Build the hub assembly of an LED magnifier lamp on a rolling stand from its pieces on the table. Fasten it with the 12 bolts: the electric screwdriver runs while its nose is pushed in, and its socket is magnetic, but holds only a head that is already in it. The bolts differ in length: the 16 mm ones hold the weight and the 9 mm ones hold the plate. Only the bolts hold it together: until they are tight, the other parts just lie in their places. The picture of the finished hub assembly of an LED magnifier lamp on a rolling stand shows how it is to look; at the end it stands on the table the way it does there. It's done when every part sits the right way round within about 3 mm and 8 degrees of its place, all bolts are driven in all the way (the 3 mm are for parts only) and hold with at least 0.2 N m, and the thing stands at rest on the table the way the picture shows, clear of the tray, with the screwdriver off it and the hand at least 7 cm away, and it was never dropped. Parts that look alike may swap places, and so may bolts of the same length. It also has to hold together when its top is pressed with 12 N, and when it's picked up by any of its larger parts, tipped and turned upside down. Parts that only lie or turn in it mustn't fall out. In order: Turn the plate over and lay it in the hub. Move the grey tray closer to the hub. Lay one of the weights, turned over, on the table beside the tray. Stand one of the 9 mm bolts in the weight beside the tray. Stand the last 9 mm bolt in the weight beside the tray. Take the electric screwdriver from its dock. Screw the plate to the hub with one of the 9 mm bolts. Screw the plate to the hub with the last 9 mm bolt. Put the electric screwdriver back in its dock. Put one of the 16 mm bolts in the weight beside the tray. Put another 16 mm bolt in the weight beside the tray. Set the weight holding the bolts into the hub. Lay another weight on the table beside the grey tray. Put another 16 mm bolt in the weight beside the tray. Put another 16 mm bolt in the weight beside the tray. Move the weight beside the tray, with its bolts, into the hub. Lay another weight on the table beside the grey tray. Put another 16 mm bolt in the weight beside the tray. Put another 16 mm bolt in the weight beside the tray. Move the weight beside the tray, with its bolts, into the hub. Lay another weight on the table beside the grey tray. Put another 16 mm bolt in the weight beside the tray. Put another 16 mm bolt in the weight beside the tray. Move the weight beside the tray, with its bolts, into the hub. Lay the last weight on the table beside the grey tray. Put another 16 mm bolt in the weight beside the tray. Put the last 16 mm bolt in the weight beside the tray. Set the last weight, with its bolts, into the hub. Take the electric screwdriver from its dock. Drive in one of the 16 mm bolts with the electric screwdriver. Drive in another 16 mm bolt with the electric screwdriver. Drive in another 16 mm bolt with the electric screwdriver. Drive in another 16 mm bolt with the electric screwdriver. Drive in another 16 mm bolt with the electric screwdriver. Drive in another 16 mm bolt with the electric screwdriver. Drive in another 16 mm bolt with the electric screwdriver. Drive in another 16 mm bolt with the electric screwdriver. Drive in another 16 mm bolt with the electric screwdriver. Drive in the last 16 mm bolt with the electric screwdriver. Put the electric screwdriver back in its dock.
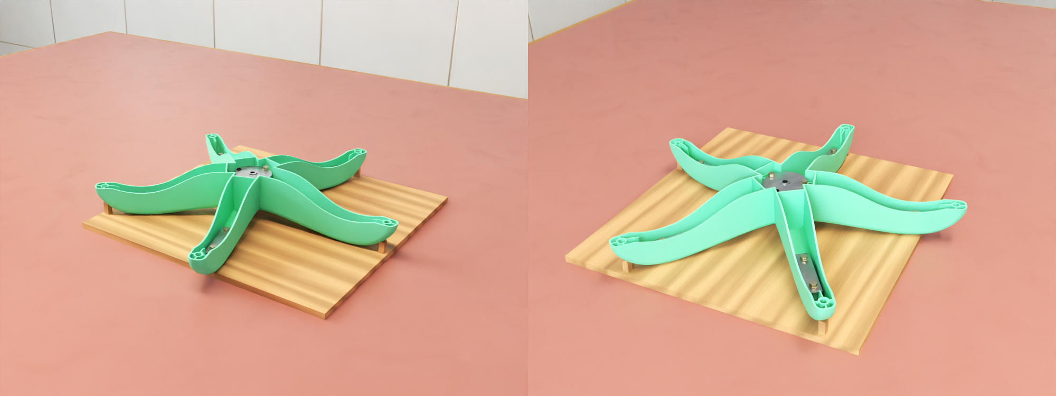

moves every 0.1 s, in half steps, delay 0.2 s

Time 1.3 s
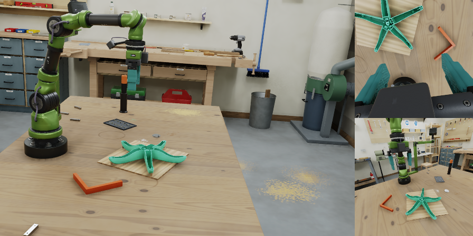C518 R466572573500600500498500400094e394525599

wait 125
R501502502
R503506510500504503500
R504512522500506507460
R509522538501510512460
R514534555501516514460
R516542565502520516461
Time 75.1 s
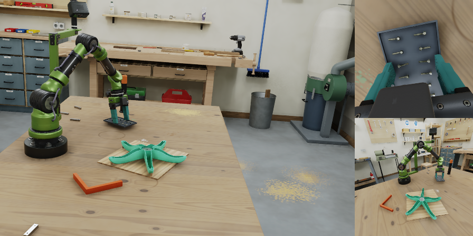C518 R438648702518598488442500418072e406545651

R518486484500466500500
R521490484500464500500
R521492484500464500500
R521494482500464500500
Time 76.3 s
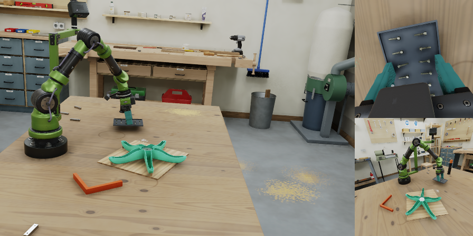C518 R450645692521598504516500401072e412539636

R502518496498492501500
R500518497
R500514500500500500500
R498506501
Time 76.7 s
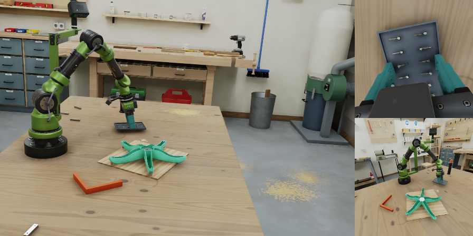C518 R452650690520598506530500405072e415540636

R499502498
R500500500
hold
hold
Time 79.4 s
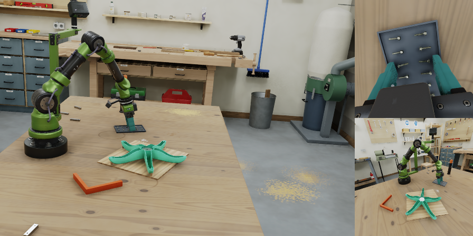C518 R452653690520598506530500405065e416542637

hold
R500494500500500500497
hold
hold
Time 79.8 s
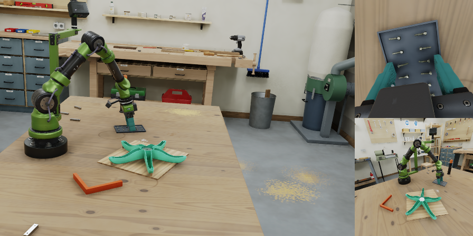C518 R452652690520598506530500405069e415542637

hold
hold
R500506500
hold
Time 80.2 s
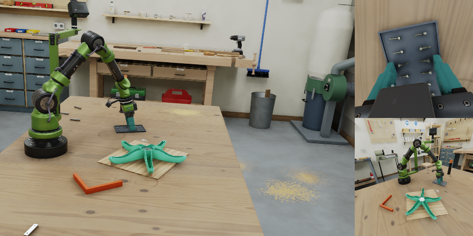C518 R452652690520598506530500405067e415541637

hold
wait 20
R500496500
R500492500
R498482501500502500500
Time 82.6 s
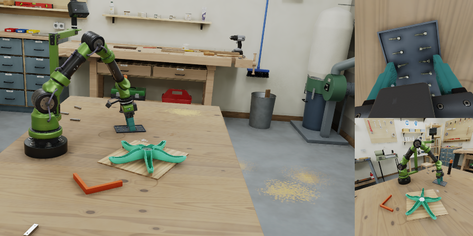C518 R452653690520598506530500405067e415542637

R496472501500504500500
R486466505500512497496
R473466508502522496500
R461468514502532493500
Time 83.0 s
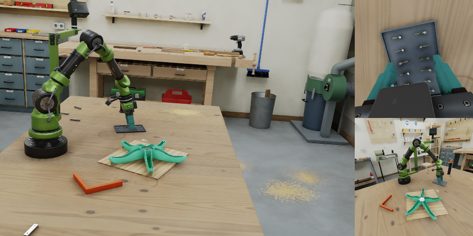C518 R452649690520598506529500404067e414540636

R449476518500542490506e456486521
R440482520499548488500
R436484518499550488500
R434486519499552488500e472502529
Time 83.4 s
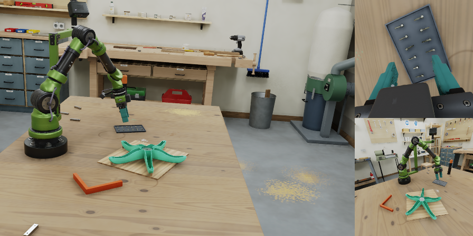C518 R443642693527596502505500400063e405536638

R436490518497552490500e489512528
R436492518496550491500e497518532
R434494519494550489500e499524538
R433496518494550489500e501530542
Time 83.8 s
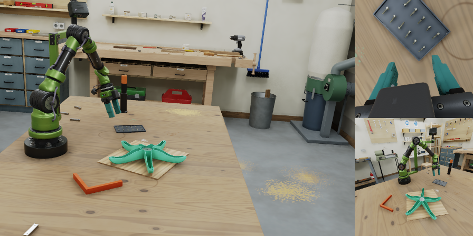C518 R429639697533594488466500406063e398536644

R433498518493550490500e505534544
R435500516491550492500e506540545
R433502518492550493500e505544546
R432502519491550494500e505548546
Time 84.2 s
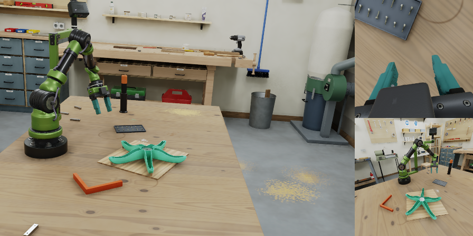C518 R414638701533590471433500425063e398543653

R430504517489550496500e503554548
R429506516489550496500e505558544
R428506517489550496500e511564542
R429510518488550497500e513570538
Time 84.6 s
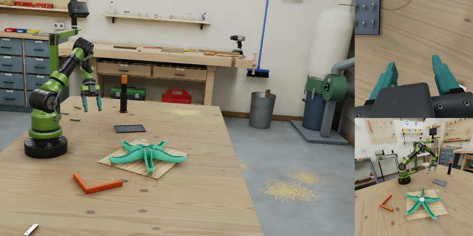C518 R399638705522586454410500457063e399553663

R433514518489548498500e514572535
R442516516492540499500e512564526
R457518512493530500500
R470518507496520501500e507538512
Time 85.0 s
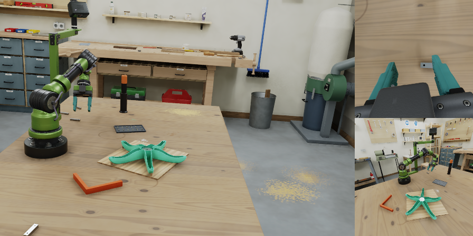C518 R383640709504581442400501493063e401568672

R485514504498510501500
R497510502
hold
hold
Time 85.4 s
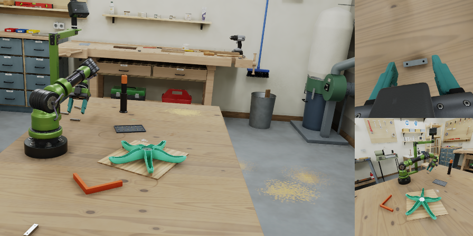C518 R376644711494579439401501510063e403577675

R500500500
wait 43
R500500500500498500500
R502500499502492499500
R503498498503482500500e500500500
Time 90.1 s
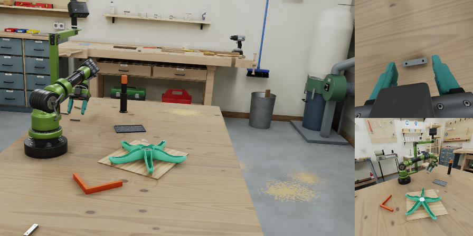C518 R376644711494579439400500510063e403577675

R505498496504470499500e503502500
R505500496506462501500
R506500498506456501500e496492498
R507498500506452501500
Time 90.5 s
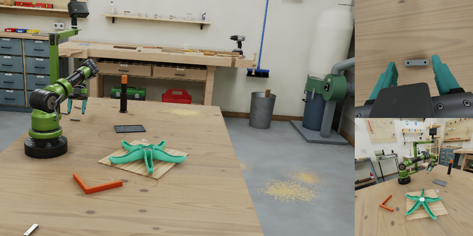C518 R377644711505580441400501492063e403577675

R506498498507452502500e506494495
R504500499507452502500
R504500499505452504500
R504498499505452504500e507484490
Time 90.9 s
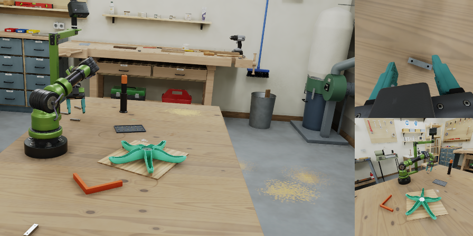C518 R379644710524583450410500457063e403575675

R504500499506454505500
R503500500506454505500
R501498502504452505500
R501498502502452506500
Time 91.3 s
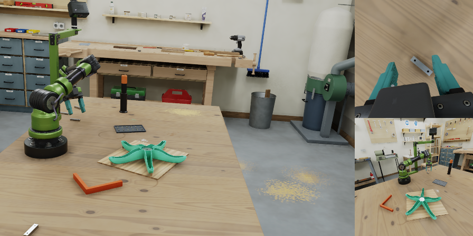C518 R379644710537586466431501428063e404572672

R503500500502454506500
R500500500503454508500e522490483
R500500500503452508500
R500500500502452506500
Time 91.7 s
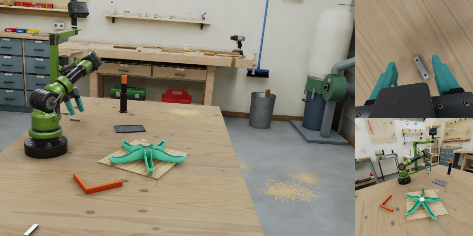C518 R380644711543589482462500407063e407567669

R498498501502452506500
R497500500500454507500
R497500500498454507500
R497500500498452507500
